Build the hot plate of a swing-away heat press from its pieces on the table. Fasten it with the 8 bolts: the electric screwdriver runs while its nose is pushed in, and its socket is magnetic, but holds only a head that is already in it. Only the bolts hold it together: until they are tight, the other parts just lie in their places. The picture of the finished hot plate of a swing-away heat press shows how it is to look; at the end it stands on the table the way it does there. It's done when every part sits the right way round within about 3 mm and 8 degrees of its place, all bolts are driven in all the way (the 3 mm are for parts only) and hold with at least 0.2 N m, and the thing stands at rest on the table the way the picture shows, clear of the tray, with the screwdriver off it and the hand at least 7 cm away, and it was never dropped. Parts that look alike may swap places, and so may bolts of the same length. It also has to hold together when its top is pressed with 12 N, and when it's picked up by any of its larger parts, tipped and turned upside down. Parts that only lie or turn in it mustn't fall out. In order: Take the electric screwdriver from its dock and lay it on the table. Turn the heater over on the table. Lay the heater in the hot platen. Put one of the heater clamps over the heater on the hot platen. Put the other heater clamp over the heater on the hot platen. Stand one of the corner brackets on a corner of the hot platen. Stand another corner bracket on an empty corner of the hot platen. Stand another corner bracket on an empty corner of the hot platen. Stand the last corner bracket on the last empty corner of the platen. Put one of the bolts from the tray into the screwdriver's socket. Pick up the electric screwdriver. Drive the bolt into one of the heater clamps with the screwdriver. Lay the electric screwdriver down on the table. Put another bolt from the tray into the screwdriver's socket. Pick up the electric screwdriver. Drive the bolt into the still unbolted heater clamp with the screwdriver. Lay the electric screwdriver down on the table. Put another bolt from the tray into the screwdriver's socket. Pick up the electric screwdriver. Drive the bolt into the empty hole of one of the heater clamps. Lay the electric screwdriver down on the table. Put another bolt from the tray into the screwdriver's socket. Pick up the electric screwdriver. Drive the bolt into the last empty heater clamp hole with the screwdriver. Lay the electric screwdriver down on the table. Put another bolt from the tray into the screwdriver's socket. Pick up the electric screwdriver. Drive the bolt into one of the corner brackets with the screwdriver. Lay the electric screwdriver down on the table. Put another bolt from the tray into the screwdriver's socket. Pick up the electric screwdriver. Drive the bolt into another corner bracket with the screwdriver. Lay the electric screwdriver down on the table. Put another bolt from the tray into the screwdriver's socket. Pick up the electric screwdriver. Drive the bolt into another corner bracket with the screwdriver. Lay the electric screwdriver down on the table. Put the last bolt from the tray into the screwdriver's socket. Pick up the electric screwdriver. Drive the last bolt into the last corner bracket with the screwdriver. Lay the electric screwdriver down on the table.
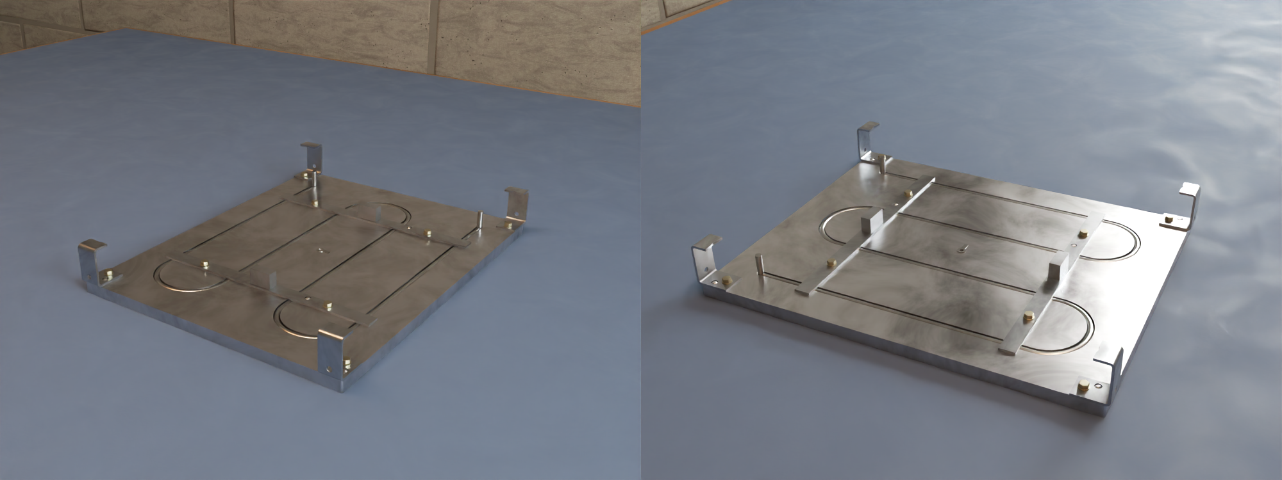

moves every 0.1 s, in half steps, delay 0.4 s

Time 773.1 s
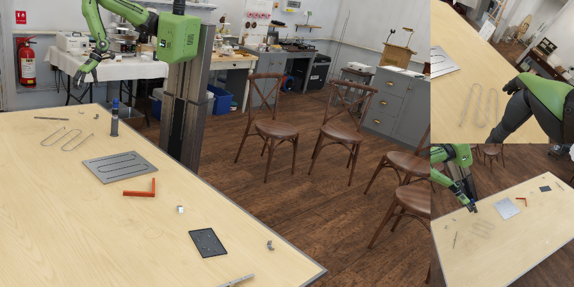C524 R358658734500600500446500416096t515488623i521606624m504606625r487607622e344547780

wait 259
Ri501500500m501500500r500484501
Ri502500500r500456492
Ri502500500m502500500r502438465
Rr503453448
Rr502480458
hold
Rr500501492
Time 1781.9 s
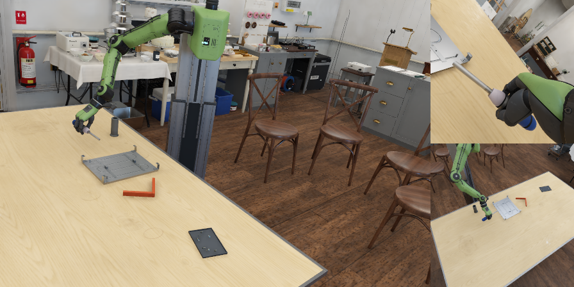C524 R365704694482598511439498421005t516538623i524558624m505557623r490543556e390605760

R493504519496518499500
R490506521496518499500
R490508521496520499500
R490508521496518499500
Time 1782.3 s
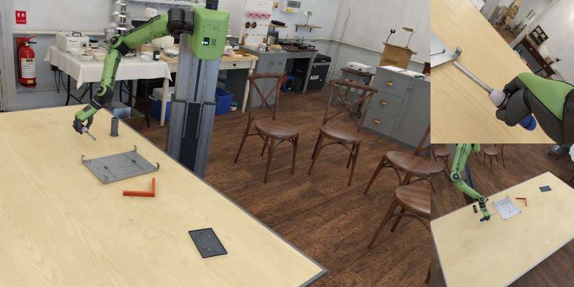C524 R363706698486598511428497430005t516538623i524558624m505557623r490543556e391606761

R492508521496518499500
R492506521496518499500
R493506519496518499500
R493506519494518499500
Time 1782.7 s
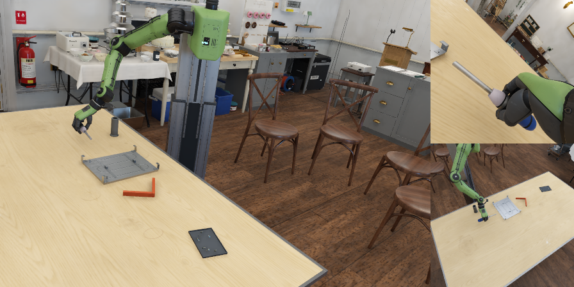C524 R361708702488599510419496441005t516538623i524558624m505557623r490543556e391607762

R495508519494520499500
R494508521496520499500
R492508521496518501500
R493504515496514501500
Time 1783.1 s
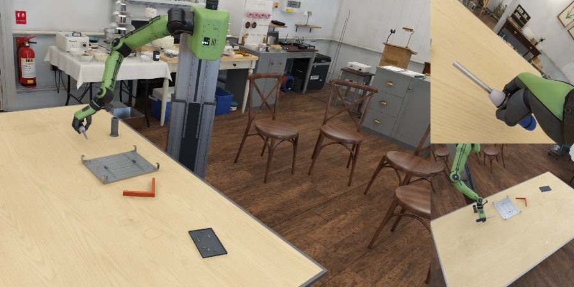C524 R360710706490599509412496452005t516538623i524558624m505557623r490543556e392608763

R499500508
R502498502500502500500
hold
hold
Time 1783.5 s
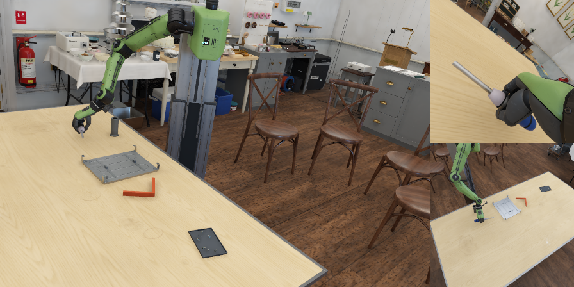C524 R358712710492599507407495464005t516538623i524558624m505557623r490543556e394610764

hold
R499502508498506500500
R494508523496518499500
R493508529494524501500
R497504520
hold
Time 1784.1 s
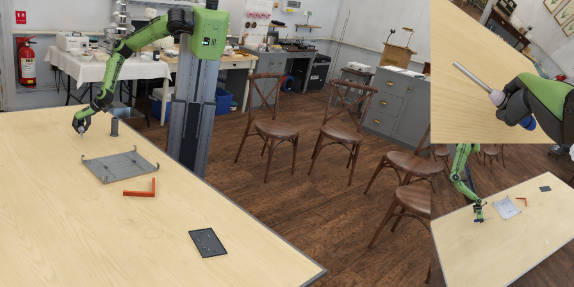C524 R358712711492599506406494466005t516538623i524558624m505557623r490543556e394610765

R500498500500500500500
hold
hold
R502498500
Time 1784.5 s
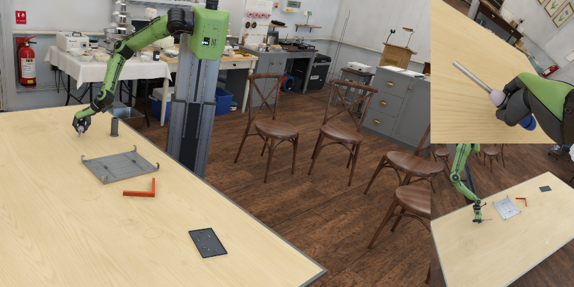C524 R357714715493600504403494478005t516538623i524558624m505557623r490543556e395611766

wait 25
Rt502521491
hold
Ri498489496
hold
hold
hold
hold
Rm500490494
hold
hold
hold
hold
hold
hold
hold
hold
R500504500504500501500
R500512498506498501500
R500520498508498501500
R500524500508500501500
R500522500506500501500
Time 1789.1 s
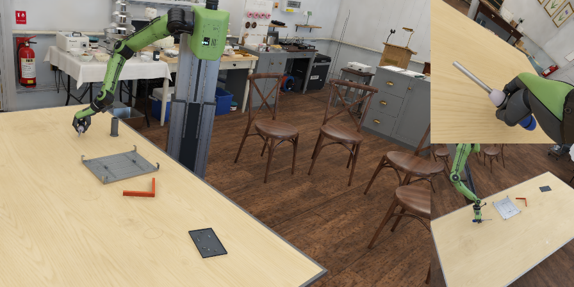C524 R357714715493600504403494478004t516538623i524558624m505557623r490543556e395611766

R502516500502500498500
R502512500
R500510500
hold
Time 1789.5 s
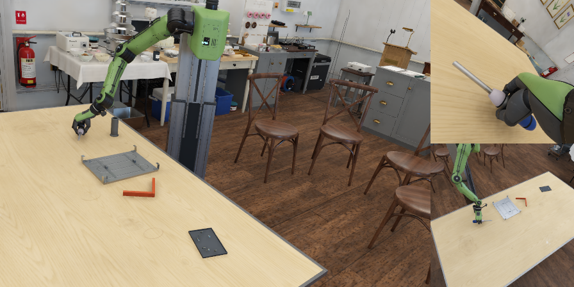C524 R357718715492599509403494477004t516538623i524558624m505557623r490543556e398616764

R502500500
R502498500
hold
hold
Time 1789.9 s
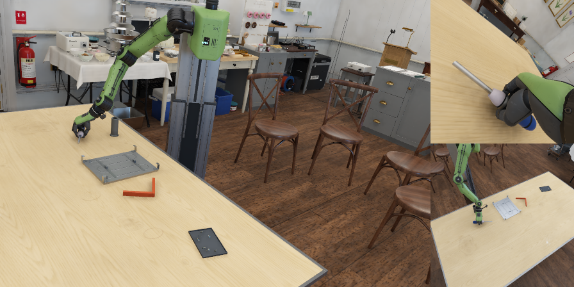C524 R357721715493599510403496477004t516538623i524558624m505557623r490543556e401619762

hold
R502500500500500500500t501511496i499494498m500495497
Rt500499500i500499500m500499500
Rt500499500i500501500m500501500
Rt500499500i500503500m500502500
Ri500502500
hold
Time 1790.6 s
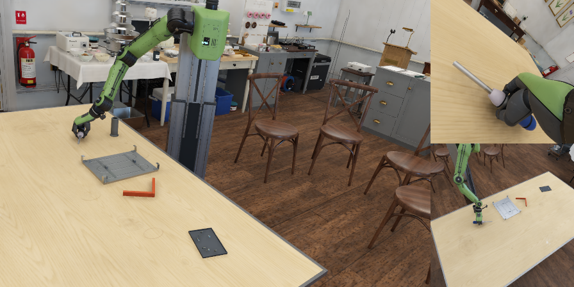C524 R357721715493599510403496477005t516538623i524558624m505557623r490543556e401619762

Rt500498499i500502500m500502499
hold
Ri500502500
hold
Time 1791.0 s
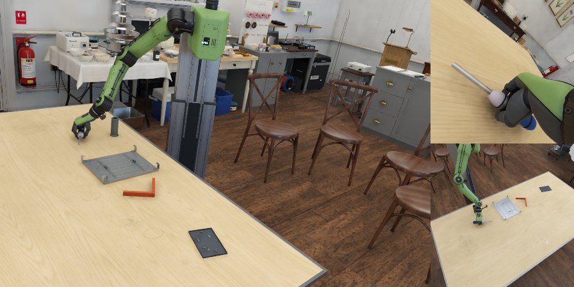C524 R357722715493599510403496477011t516535623i524561624m505560624r490543556e401619762

Rt500496501i500504500m500504500r500499504
Rt500494501i499506500m501506501r500499505
Rt500491502i500506501m501509502r500499505
Rt500492501m502507501r500499505
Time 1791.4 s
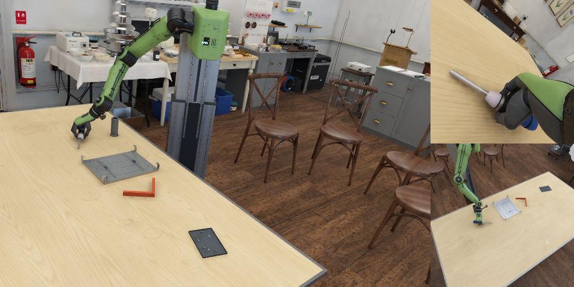C524 R357722715493599510403496477017t515532623i524563624m505563623r490543556e401619762

Rt500486501i500508501m501512501r500499505
Rt500487500m500506500r500499504
R500500500t500489500i500504500m500501500
hold
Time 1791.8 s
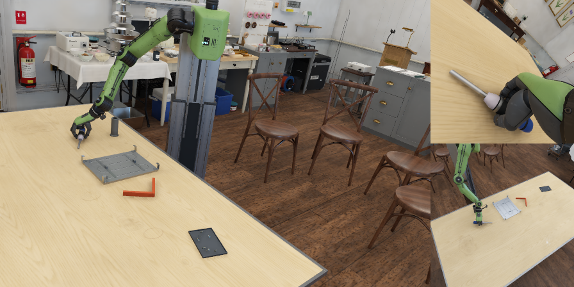C524 R357721715493599510403496477029t515526624i524570625m506570625r490542560e401619762

Rt500489499i500507500m500505500
Rt500489499i500507500
Rt500490499
Rt500496500
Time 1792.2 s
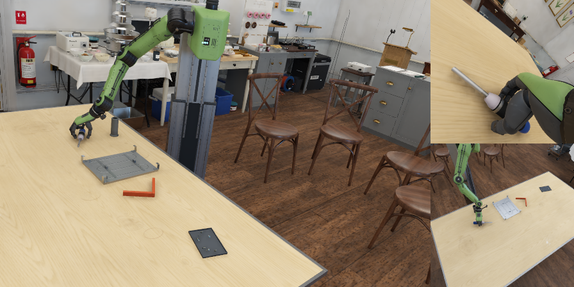C524 R357721715493599510403496477049t515513624i524577626m506578625r490540566e401619762

Rt500503501
Rt500507501
Rt500509501
Rt501508500
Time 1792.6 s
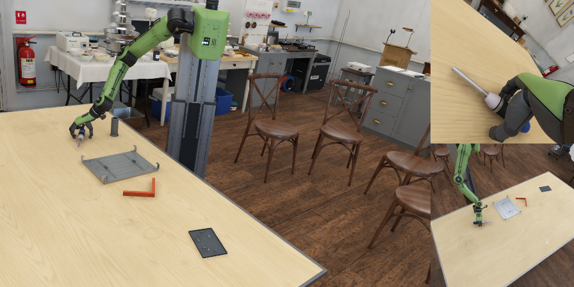C524 R357721715493599510403496477065t515503623i524583626m506583625r490540566e401619762

Rt501507500
Rt501506500
Rt501506500
R496496499
